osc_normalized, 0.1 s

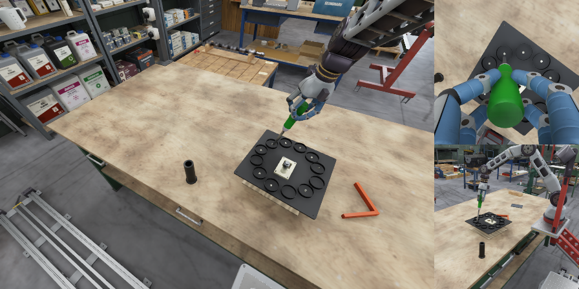R 822 238 282, 2 19 -98, 51 -85 -16, 11, tips 21 -14 144, 18 13 145, -18 4 141, -18 -5 142. Base. Head 30 48. Camera 248 229 684, 58 33 -74, 50 -87 0

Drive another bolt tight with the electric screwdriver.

[0.001, -0.030, -0.007, 0.038, 0.001, 0.005, 1.00, 0.000, 0.000, 0.000, 0.000, 0.000, 0.000, 0.000, 0.000, 0.000, 0.000, 0.000, 0.000, 0.000, 0.000, 0.000, 0.000, 0.000]
